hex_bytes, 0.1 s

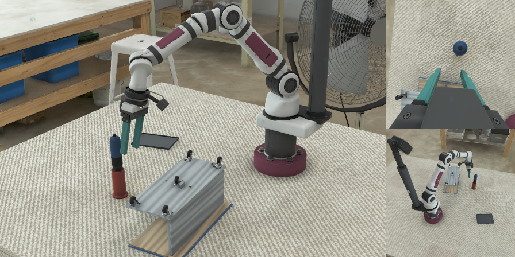R -201 704 1460, -19 98 -4, 46 12 88, 50. Camera 887, -1 41 91, 100 3 0

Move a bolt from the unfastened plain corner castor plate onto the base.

7797687FD7D67D798E5EA
